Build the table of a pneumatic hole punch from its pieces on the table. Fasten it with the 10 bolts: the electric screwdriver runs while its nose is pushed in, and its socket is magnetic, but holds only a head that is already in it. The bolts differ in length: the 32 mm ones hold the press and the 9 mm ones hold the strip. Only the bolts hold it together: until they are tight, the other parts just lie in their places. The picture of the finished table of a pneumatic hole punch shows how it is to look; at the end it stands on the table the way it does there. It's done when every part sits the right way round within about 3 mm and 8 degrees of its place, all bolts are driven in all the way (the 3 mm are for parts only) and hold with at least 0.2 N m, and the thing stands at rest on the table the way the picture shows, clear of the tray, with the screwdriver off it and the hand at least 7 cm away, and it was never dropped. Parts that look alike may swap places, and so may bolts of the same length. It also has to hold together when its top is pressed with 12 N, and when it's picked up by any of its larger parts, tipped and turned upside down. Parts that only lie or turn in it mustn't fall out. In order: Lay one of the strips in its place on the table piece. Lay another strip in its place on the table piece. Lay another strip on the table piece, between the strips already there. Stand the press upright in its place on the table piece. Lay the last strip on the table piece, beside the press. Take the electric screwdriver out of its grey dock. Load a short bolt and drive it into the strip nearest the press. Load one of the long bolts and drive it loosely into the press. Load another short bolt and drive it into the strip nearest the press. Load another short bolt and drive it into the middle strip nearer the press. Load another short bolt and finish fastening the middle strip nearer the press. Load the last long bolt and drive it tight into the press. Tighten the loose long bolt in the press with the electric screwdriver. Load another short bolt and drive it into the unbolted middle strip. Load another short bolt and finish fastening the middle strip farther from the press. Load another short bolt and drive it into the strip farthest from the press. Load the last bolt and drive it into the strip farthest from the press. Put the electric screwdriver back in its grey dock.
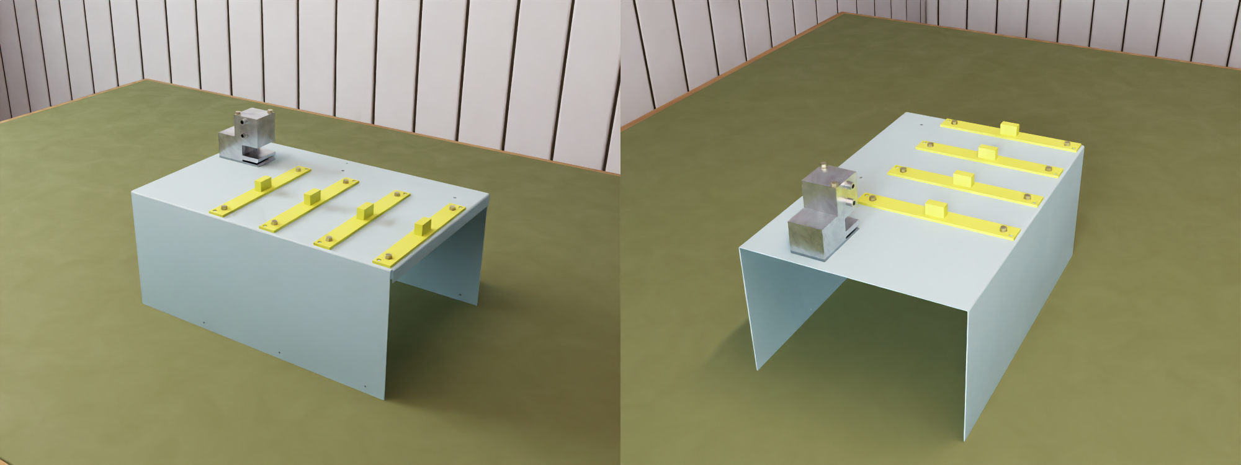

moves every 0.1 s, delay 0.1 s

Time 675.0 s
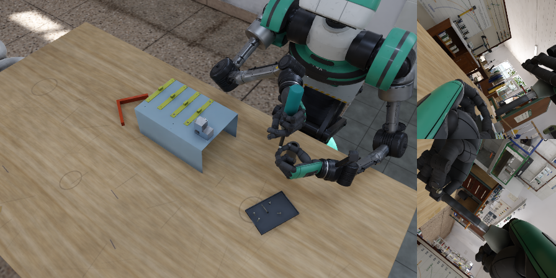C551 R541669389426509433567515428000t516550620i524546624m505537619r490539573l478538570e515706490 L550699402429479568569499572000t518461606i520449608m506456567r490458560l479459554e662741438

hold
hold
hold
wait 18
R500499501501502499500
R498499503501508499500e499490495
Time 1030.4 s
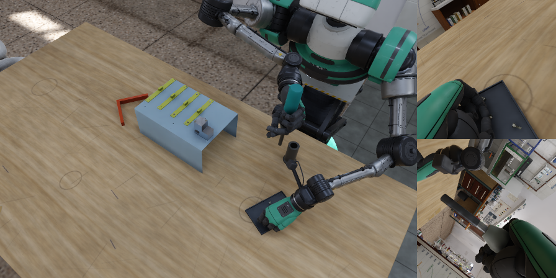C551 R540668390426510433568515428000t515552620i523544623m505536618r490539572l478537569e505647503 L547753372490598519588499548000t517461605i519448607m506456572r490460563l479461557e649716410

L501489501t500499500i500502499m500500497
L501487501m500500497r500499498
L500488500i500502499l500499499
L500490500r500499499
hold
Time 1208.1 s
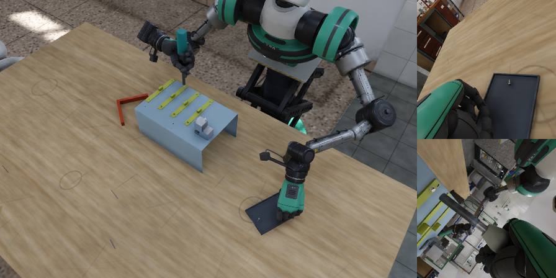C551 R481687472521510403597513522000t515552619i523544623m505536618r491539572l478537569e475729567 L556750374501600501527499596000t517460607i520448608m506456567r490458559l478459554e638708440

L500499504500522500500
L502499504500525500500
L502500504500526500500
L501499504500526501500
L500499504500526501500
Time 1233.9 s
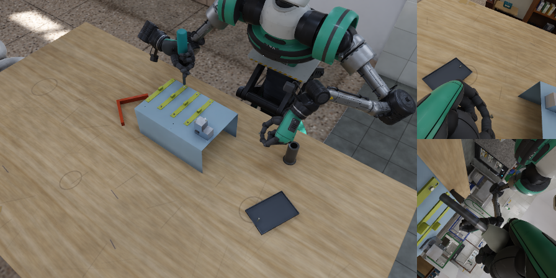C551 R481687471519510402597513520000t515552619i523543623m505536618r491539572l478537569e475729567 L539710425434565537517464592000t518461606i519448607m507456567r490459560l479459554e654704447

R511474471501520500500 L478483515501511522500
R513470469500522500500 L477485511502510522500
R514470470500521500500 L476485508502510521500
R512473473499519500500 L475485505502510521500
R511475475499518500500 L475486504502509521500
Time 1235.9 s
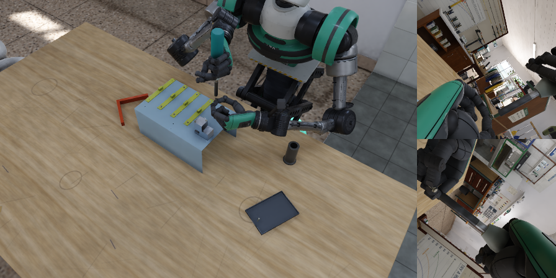C551 R494653426426510433568513428000t515552619i523543623m505536618r491539572l478537569e474701520 L503685438429479567569500573000t518460606i519448607m507456567r490459560l479459554e620736460

L500500501
hold
R501498501500500499500
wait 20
Lt499498499
hold
hold
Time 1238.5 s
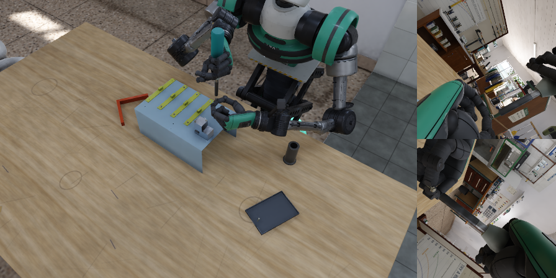C551 R494653426427510433568513428000t515552619i523543623m505536618r491539572l478537569e474701520 L503685438429479567569500573000t518460606i519448608m507456567r490459560l479459554e620736461

hold
hold
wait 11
Lt501498499
hold
hold
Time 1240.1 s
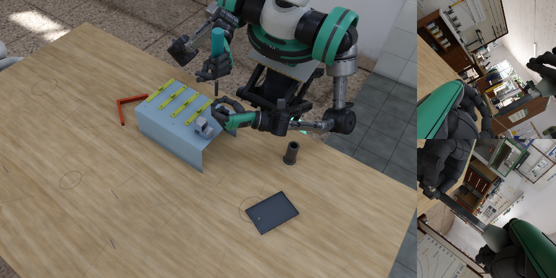C551 R494653426427510433568513428000t515552619i523543623m505536618r491539572l478537569e474701520 L503685438429479567569500573000t517460606i519448608m507456567r490459560l479459554e620736461

hold
hold
Lt500498499
hold
hold
hold
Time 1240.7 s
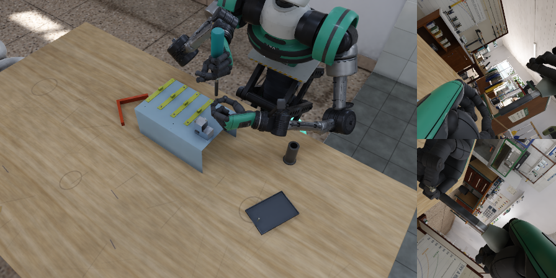C551 R494653426427510433568513428000t515552619i523543623m505536618r491539572l478537569e474701520 L503685438429479567569500573000t518460606i519448608m507456567r490459560l479459554e620736461

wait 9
Rt514524484
hold
hold
hold
hold
R500499501
R500499502500504500500
R499500504500509500500
R498500506500514500500
R497500507500517500500e503488491
R497499507499519500500i491479487e500480492
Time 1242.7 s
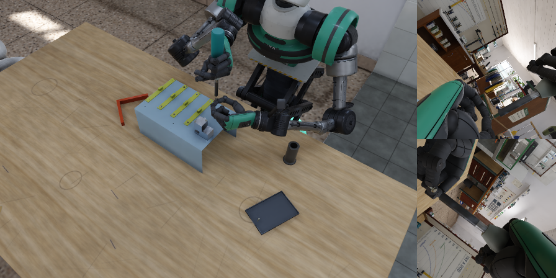C551 R493653427421509439562513422000t515552619i523543623m505536618r491539572l478537569e475700519 L503685438429479567569500573000t518460606i519448608m507456567r490459560l479459554e620736461

R497498508499519500500e498476492
R497498508499517500500i491478486e499477493
R498499506500513499500
R499498504500508499500 L500498501
L500499501
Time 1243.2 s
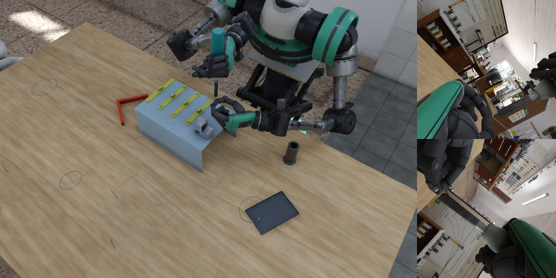C551 R491653432406507468533511406000t515552619i523544623m505536618r491539572l478537569e475690515 L503685438429479567569500573000t518460606i519448608m507456567r490459560l479459554e620736461

hold
hold
hold
L501499500
hold
hold
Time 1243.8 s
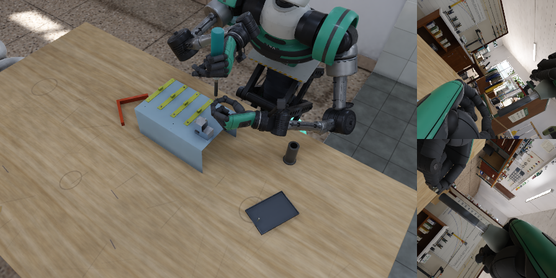C551 R491653432405507470530511405000t515552619i523544623m505536618r491539572l478537569e476690514 L503684438429479567569500573000t518460606i519448608m507456567r490459560l479459554e620736460

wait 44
Li500502499
hold
hold
hold
hold
hold
hold
hold
hold
hold
hold
hold
hold
hold
hold
hold
hold
R501501499500498499500
R501504497500495499500
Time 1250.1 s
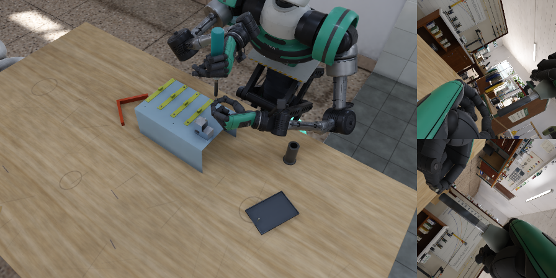C551 R491653432405507470531511405000t515552619i523543623m505536618r491539572l478537569e476690514 L503684438429479567569500573000t518460606i519448608m507456567r490459560l479459554e620736460

R501506497501494499500
hold
hold
R501499500
R501500500
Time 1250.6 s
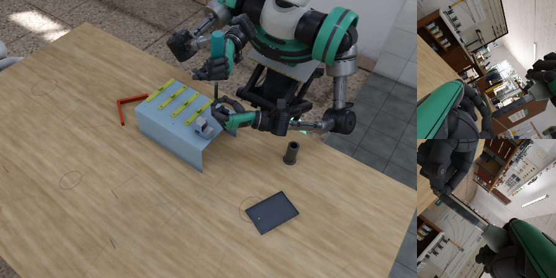C551 R491655431407508465536512408000t515552619i523543623m505536618r491539572l478537569e475692516 L503684438429479567569500573000t518460606i519448608m507456567r490459560l479459554e620736460

hold
hold
R500499502
R500499501500498499500
R501500498500495499500
R502500497500495500500
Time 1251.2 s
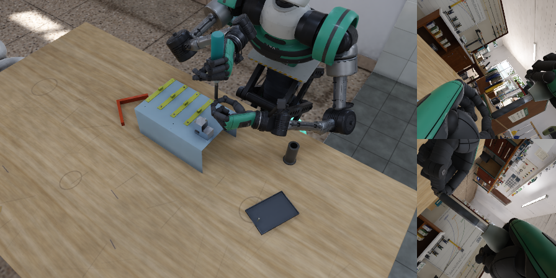C551 R491656431407508464536512408000t515552619i523543623m505536618r491539572l478537569e475692516 L503684438429479567569500573000t518460606i519448608m507456567r490459560l479459554e620736460

R501500500500501500500
R500499504500508499500
R500498507500512499500
R500498506500509499500
R500499501500499499500
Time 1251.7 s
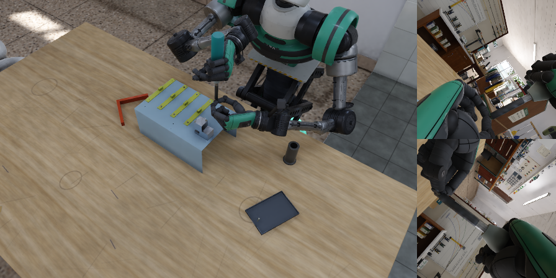C551 R491656431405508469532511406000t515552619i523543623m505536618r491539572l478537569e476692515 L503684438429479567569500573000t518460606i519447608m507456567r490459560l479459554e620736460

R501499496500490499500e491503510 Lt500498498
R501499495500486499500
R500498497500490499500
R499500500501501500500
R499500502500508500500
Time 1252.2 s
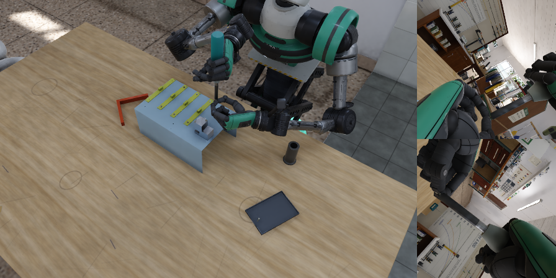C551 R491656430409508459542511410000t515552619i523543623m505536618r491539572l478537569e473693518 L503684438429479567569500573000t517461606i519448608m507456567r490459560l479459554e620736461

hold
hold
hold
hold
hold
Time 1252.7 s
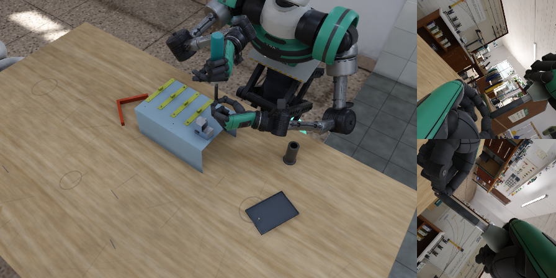C551 R491656430407508464536511408000t515552619i523543623m505536618r491539572l478537569e474692517 L503685438429479567569500573000t517460606i519447608m507456567r490459560l479459554e620736461

Lt501498499
hold
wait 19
Lt500498500
hold
hold
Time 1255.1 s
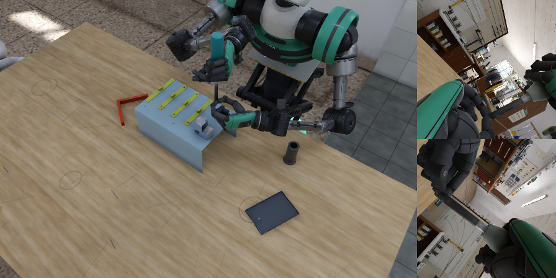C551 R491656430407508464536511408000t515552619i523543623m505536618r491539572l478537569e474692517 L503684438429479567569500573000t518460606i519447608m507456567r490459560l479459554e620736461

hold
hold
Lt500499499i501503498
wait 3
Lm500500501l500500501
hold
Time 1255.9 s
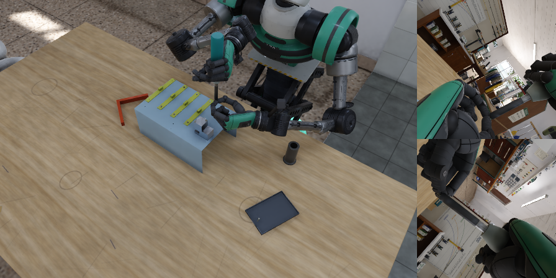C551 R491656430407508464536511408000t515552619i523543623m505536618r491539572l478537569e474692517 L503684438429479567569500573000t518460606i519447608m507456567r490459560l479459554e620736461

L500500500i500502499
Lr500500501
L501501500m500500501
R500498501 L501503501t500499500
L500505501l501501501
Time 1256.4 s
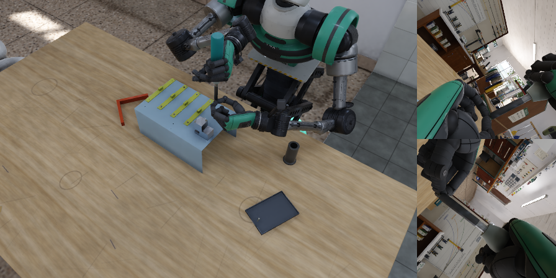C551 R491656430407508464536511408000t515552619i523543623m505536618r491539572l478537569e474692517 L503685438429479567569500573000t518460606i519447608m507456568r490459561l478459555e620736461

L500506501
L500506500t500499499
L500506500i500502499
L500504500
hold
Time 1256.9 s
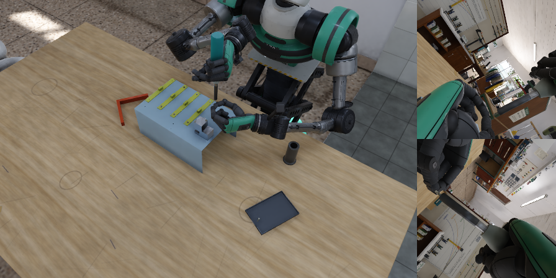C551 R491656430407507464536511407000t515552619i523543623m505536618r491539572l478537569e474692517 L503688438429479567569500573000t518460606i519448607m507456568r490459561l479460555e620737462

hold
hold
hold
hold
hold
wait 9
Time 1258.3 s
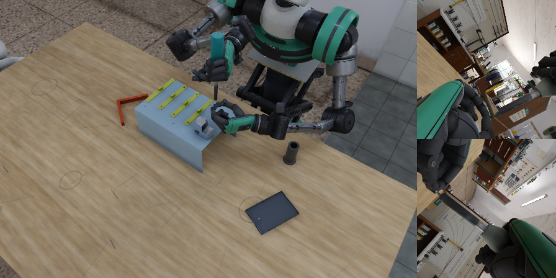C551 R491656430407507464536511407000t515552619i523543623m505536618r491539572l478537569e474692517 L503688438429479567569500573000t518460606i519448607m507456568r490459561l479460555e620737463

hold
hold
hold
hold
hold
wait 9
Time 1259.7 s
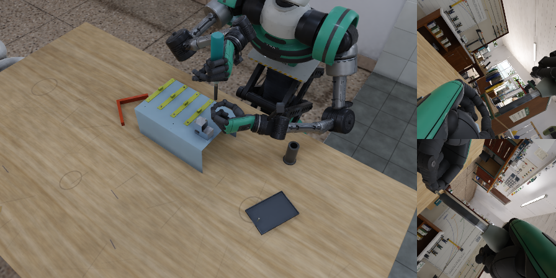C551 R491656430407507464536511407000t515552619i523543623m505536618r491539572l478537569e474692517 L503688438429479567569500573000t518460606i519448607m507456568r490459561l479460555e620737463

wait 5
Lt500499500m500500501r500500501
L501500501t500501500i500499500m500500502r500500502l500500501
Lt500502500i500496500m500501503r500501503l500500502
Lt500503501i499495501m500501504r500502503l500500503
Lr500501503l500500502
Ll500500502
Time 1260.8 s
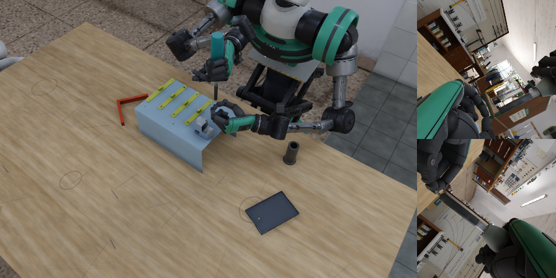C551 R491656430407507464536511407000t515552619i523543623m505536618r491539572l478537569e474692517 L503688438429479567569500573000t518462606i519445608m507457572r490460564l479460557e620737463

Lt500503500i500496500m499499501
L500500501t500503500m499499501l500501501
L500501501
L501501501
L502501500
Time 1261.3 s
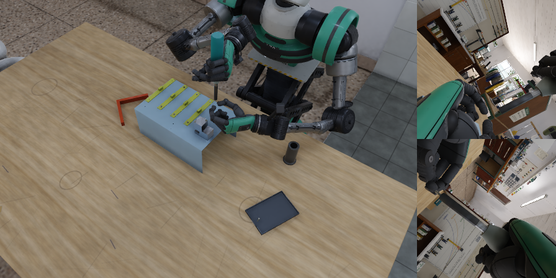C551 R491656430407507464536511407000t515552619i523543623m505536618r491539572l478537569e474692517 L503689438429479567569500573002t517465606i519440608m506457574r490460566l479461560e620738463

L504502498
R500499501502499499500 L506503494
R498500501506497500500 L511503489
R495501503511494501500i492479487 L514504486499500499500
R491503505517490503500 L512506487499500495500
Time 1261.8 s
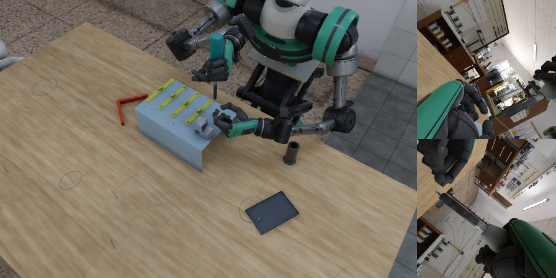C551 R490657431408509462539516409000t515552619i523543623m505536618r491539572l478537569e474692517 L507690435429479567569500573002t517465607i519440608m506456574r490460566l479461560e622738464

R488504507522486503500 L510508486499500490500
R484507507523483502500i491477485 L512513481498500482500
R480509508521483500500 L515518475497499475500
R474512509518484498500 L518522470497498471500
R470514510514485496500i492479486 L519523468497496469500
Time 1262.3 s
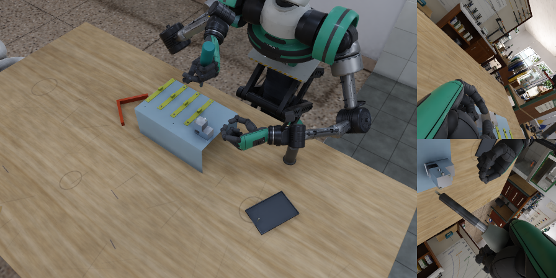C551 R483661433420522445558547434000t515552619i523543623m505536618r491539572l478537569e468689523 L513699424426503567565483574002t517465607i519440608m506456574r490460566l479461560e630730455

R466516511510486494500 L517522469497495469500
R465517512506488494500 L514518472498494471500
R467517511504490494500 L513515476499493475500
R467518510502492494500i492480487 L512514479499492478500
R462520511500492493500 L514516479499490476500
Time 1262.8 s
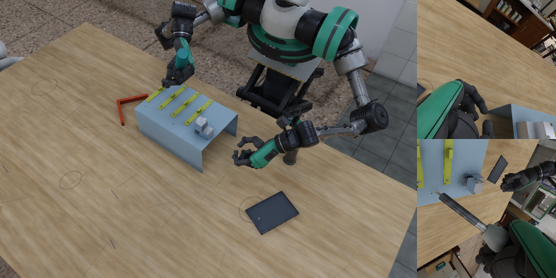C551 R467671439436536432575549456000t515552619i522543623m505536618r491539572l478538569e461695536 L520711409430541559542458580002t518465607i519440608m506456574r490460566l479461560e635713442

R455524514498492493500 L514518476499488473500
R452526517497493493500 L513518475499486473500
R454528517496495494500 L511517477499485475500
R461528514496496494500 L510515482499486478500
R471528510497497495500 L509514485498487480500
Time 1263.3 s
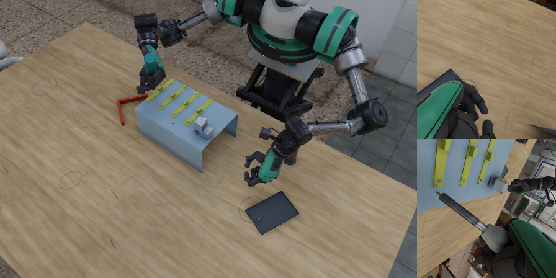C551 R445685446449538423585538463000t515553619i523543623m505536618r491539572l478537569e459704553 L527721396444571543501449586002t517466607i519440608m506456574r490460566l479461560e628705436

R485523506 L509515484497485480500
R496516503 L511516481496482478500
R501507501500500500500 L511517478495480477500
R501501501 L509518477495479476500
L508519478494478477500
